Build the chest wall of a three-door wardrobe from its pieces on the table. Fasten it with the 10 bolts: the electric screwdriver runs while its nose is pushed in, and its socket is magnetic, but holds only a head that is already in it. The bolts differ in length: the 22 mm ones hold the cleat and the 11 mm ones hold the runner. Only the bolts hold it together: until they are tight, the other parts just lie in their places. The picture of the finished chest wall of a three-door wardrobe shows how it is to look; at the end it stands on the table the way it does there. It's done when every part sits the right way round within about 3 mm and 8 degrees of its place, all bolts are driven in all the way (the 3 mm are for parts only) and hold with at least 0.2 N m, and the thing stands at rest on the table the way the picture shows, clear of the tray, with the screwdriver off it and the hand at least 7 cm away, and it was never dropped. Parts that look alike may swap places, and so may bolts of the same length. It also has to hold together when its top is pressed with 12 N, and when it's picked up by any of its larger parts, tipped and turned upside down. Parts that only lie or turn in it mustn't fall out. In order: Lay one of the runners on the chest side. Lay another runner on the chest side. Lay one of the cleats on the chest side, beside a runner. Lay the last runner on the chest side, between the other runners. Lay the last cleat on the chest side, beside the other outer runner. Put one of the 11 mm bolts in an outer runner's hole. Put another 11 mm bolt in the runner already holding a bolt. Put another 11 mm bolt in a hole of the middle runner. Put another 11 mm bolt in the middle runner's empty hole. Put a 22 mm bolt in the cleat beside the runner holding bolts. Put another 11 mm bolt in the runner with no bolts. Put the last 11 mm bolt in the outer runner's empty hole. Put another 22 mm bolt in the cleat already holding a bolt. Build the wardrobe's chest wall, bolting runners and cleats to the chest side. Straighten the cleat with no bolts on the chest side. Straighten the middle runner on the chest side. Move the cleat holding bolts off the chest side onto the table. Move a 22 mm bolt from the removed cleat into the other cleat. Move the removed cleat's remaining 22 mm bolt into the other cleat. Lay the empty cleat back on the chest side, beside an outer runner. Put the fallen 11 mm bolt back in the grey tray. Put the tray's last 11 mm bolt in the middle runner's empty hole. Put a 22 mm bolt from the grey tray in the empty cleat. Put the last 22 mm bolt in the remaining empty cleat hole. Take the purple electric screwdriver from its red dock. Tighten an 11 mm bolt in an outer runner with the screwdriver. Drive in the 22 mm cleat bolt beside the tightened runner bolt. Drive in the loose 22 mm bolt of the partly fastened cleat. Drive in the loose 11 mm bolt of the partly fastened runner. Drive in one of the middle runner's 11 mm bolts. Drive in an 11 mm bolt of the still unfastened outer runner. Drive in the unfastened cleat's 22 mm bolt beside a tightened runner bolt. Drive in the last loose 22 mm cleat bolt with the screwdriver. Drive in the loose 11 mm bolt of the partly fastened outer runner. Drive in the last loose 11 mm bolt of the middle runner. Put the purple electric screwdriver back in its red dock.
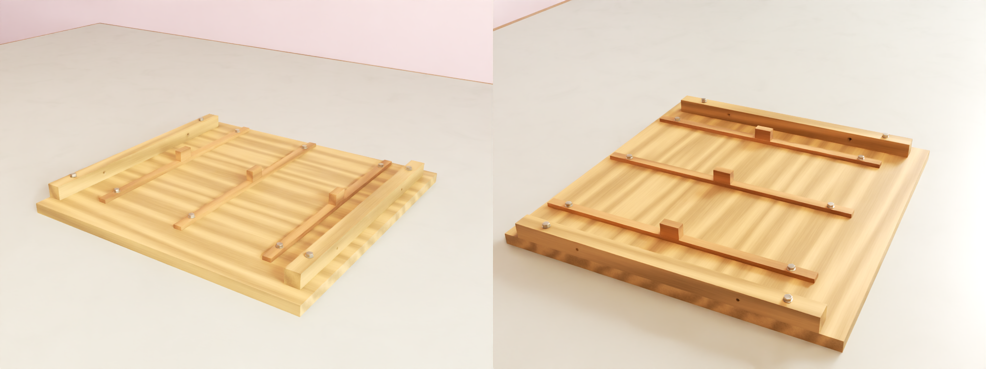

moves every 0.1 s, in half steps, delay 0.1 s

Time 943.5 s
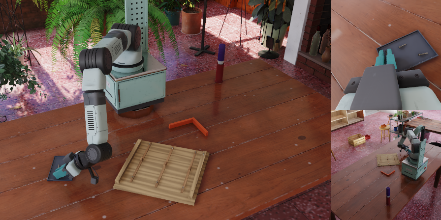C532 R398761544423562518524500597010e439658579

R500502500
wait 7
R500502500500500500490
hold
hold
hold
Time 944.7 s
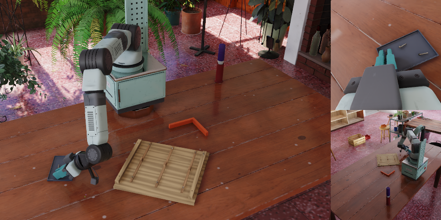C532 R398761544423561519524500597007e439658579

hold
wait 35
R500496500
R502486500
R514470497498500496500
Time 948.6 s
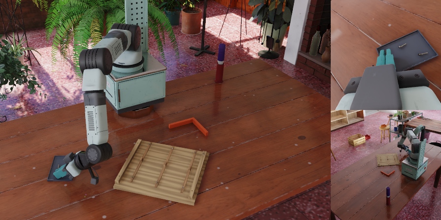C532 R398761544423561518524500597006e439658579

R540458495491498489500
R566456491485498481500
R587462488480498475500
R599474483478498471500
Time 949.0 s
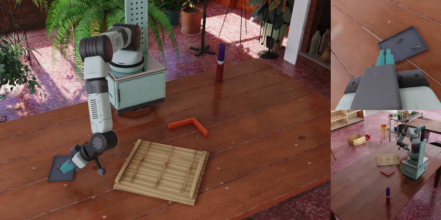C532 R408753542429570512523506597006e440647581

R601482483476498472500
R601488485474500472500
R601492485472502472500
R601492485472502472500
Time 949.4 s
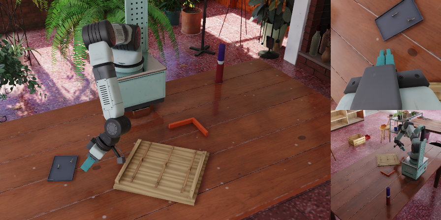C532 R430749539445584497524519595006e442635584

R603488485474504472500
R603486485476508472500
R603488483478510469500
R601492481482510467500
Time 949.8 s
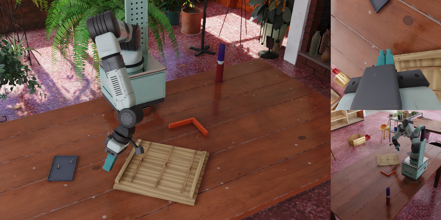C532 R452747536463591483533531589006e447629587

R599494481484510467500
R601496483486512467500
R605498485490512465500
R603500485491512463500
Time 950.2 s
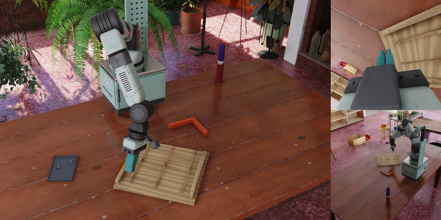C532 R473746532483595474548531582006e450627588

R601504487493510462500
R597506487495508462500
R595504485495506462500
R593504483495504460500
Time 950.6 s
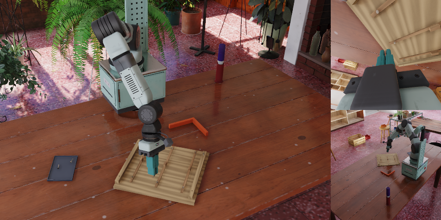C532 R494747529508595471560519578006e451630586

R595506481493504460500
R593510479493502462500
R585516482494500466500
R567522485494500474500
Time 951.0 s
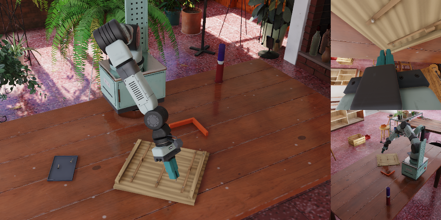C532 R514748525532589467565505576006e453636583

R542526493497500484500
R518520497498500494500
hold
hold
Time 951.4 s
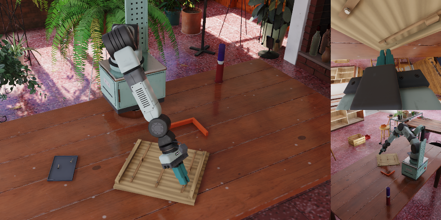C532 R522753524541584465565500576006e460640581

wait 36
R502500500
R506502500
R514502497
R518502493
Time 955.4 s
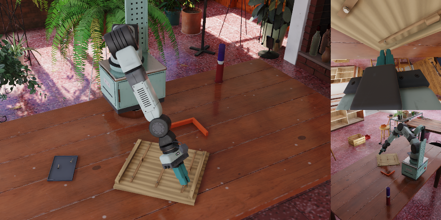C532 R522753524541584465565500576006e462640581

R517502489
R513506491500500498500
R510506495
R504504498
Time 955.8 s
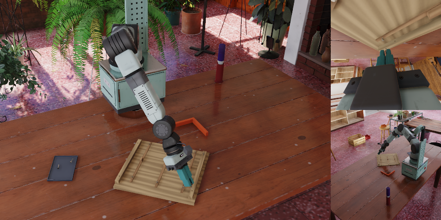C532 R525753522541584465565500576006e461644580

hold
hold
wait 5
R500502500
R500504500
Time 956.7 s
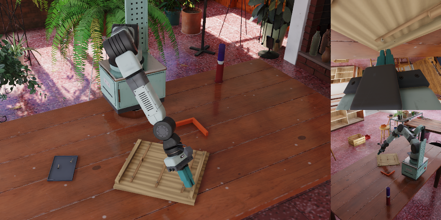C532 R526754522541584465565500576006e461644580

R500506500
hold
R500504500
R500504500
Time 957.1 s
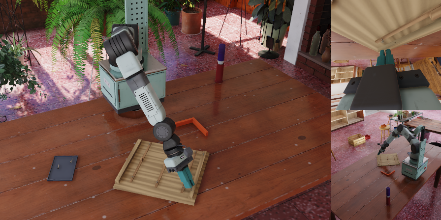C532 R526755522541584465565500576006e462645580

R502506500
R500506500
R500506502
hold
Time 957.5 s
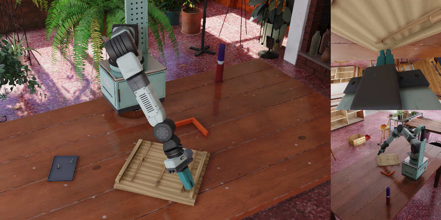C532 R526756522541584465565500576006e462645580

hold
hold
hold
hold
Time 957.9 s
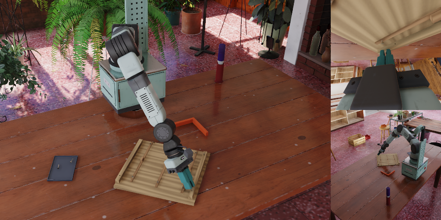C532 R526756522541584464565500576006e463645580

Re500500500
Re500500500
Re498500500
hold
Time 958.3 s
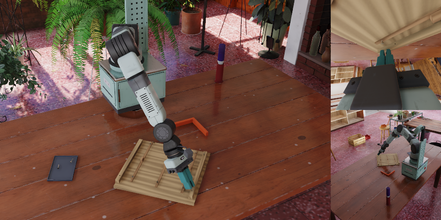C532 R526756522541584464565500576006e463645580

R500502502
R500504502
hold
hold
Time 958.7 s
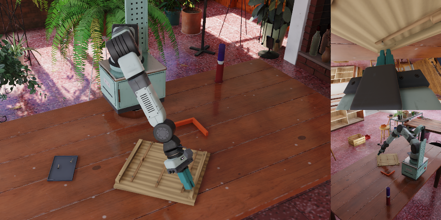C532 R526756522541584464565500576006e464645580

hold
hold
Re496502498
Re496502498
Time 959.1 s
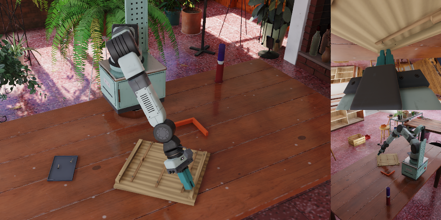C532 R526756522541584464565500576006e464645580

Re496502500
R500500502500500500500e498502500
hold
hold
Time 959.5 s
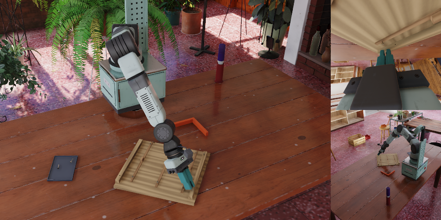C532 R526756522541584464565500576006e464645580

hold
hold
hold
hold
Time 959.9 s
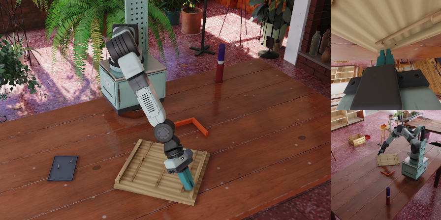C532 R526756522541584464565500576006e464645580

hold
hold
hold
hold
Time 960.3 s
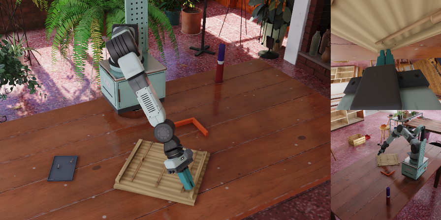C532 R526756522541584464565500576006e464645580

hold
hold
hold
hold
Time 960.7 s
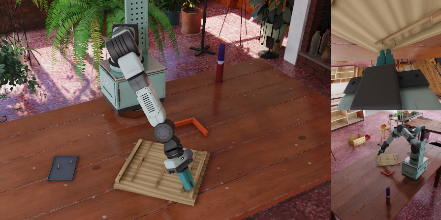C532 R526756522541584464565500576006e464645580

hold
hold
hold
hold
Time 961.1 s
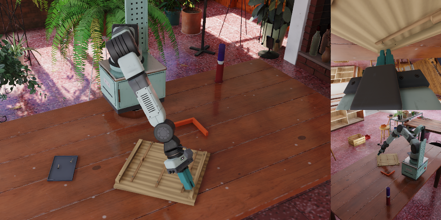C532 R526756522541584464565500576006e464645580

hold
hold
hold
hold
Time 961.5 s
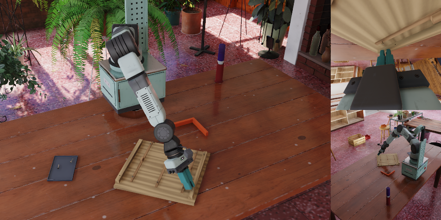C532 R526756522541584464565500576006e464645580

hold
hold
hold
hold
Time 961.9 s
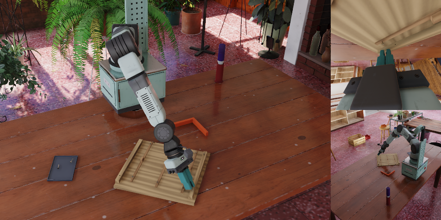C532 R526756522541584464565500576006e464645580

hold
hold
hold
hold
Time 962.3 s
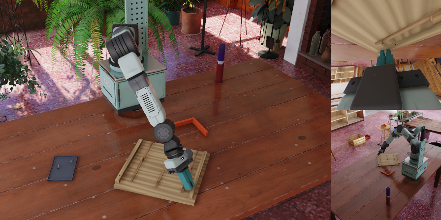C532 R526756522541584464565500576006e464645580

hold
hold
R500500502500500500514
R500500502500500500508
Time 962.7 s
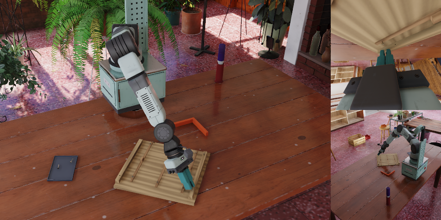C532 R526756522541584464565500576006e464645580

hold
hold
R498498500
R498490500
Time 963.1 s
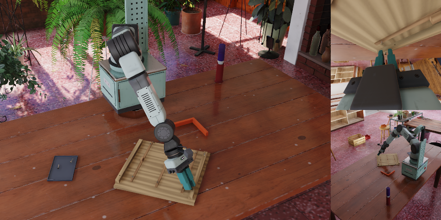C532 R526756522541584464565500576014e464645580

R494478500
R474464506504504504500
R449456512509510509500
R423466519513514513500
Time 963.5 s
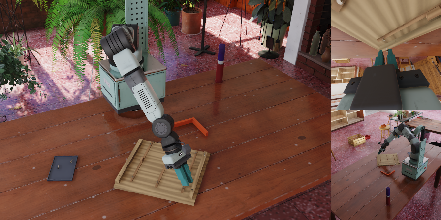C532 R522751523539585465567500574014e459642580

R405476525517516517500
R394486528519516517500
R392488526519516517503
R390492528519518517500
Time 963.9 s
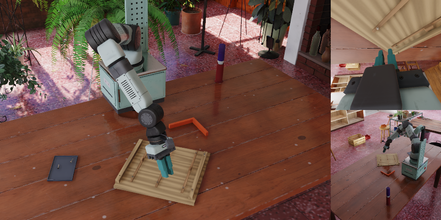C532 R502746528525592471575500566014e446636584

R392494530521518517500
R390496534523518516496
R392498534523518514500
R394500533521518515500
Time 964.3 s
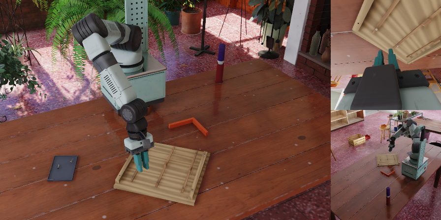C532 R480745534511598483583500556017e434632588

R394504531521518515500
R394506530523518512500
R392508530525518512500
R390510530525518510500
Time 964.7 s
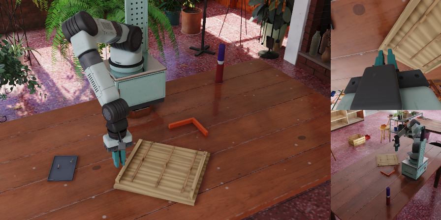C532 R457745541501600498590500544013e425631591

R392512530523518510500
R394512530523518510500
R394512530525518510500
R394512530525518508500
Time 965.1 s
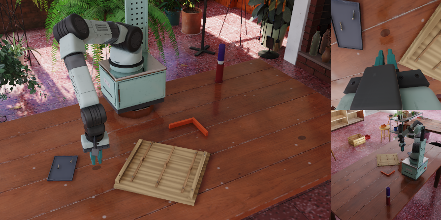C532 R434748547494599516595500532013e416635594

R398514529525516506500
R394516530525518506500
R398516527523516506500
R402518525522516504500
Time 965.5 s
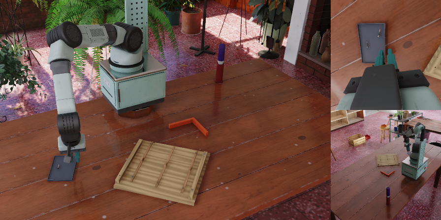C532 R412751553493594534598500519013e409642595

R417516520518512503500
R439512516514510503500
R467506510508506503500
R484504507
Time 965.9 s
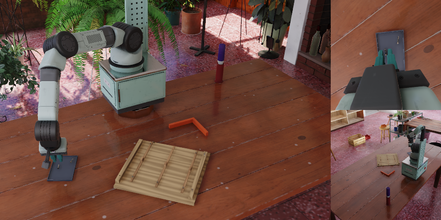C532 R397753557495589545599500511013e404651596

hold
hold
hold
hold
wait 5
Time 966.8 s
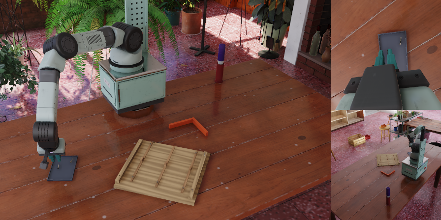C532 R396754558494588546599501511013e404652596

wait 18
R502502500504500500500
R502508500512500501500
R504514498520498503500
R502518498526498502500
R504520500532498504500
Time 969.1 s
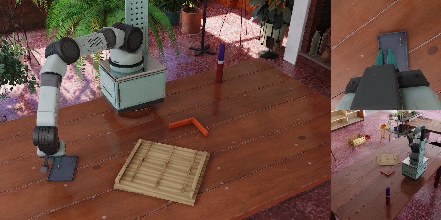C532 R396755558493585553599501511013e406658593

R504520502530498504500
R504520502522498502500
R500520504516500503500
R500518502
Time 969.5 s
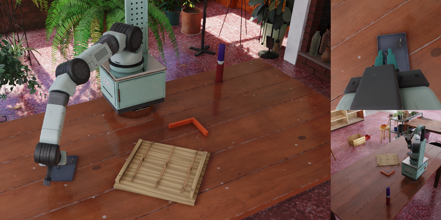C532 R397759558491572569599500512013e416676586

R500514500
hold
R500502500
R500502502500500500487
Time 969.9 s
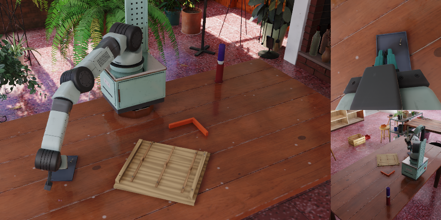C532 R397762558491570571599501512013e418682586

hold
R500502500
hold
hold
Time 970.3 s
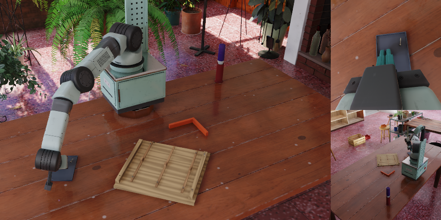C532 R397762558491569571599501512006e418682586

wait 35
R500500500
R500490500
R504478502498498500500
R512468497492490501500
R522464494484484503500
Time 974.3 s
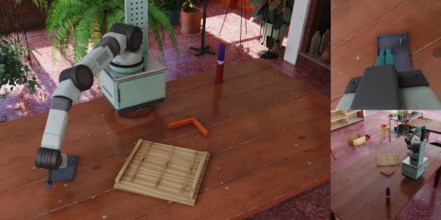C532 R397760558490570571599501512006e417678586

R525466490478478506500
R527474490476474506500
R529482490476474504500
R531484490474474504500
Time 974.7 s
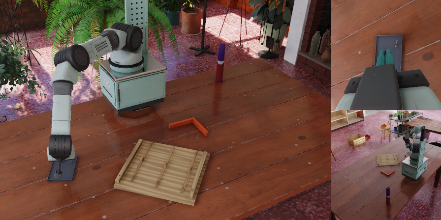C532 R402753557478578558596507527006e415658587

R531488490474474504500
R533490488472472504500
R531492490472474502500
R531492490472476502500
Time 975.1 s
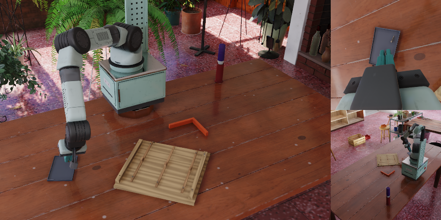C532 R409751554466586537589517543006e417643590

R531492490472476500500
R533492490472474498500
R533492492472476494500
R535492491471476492500
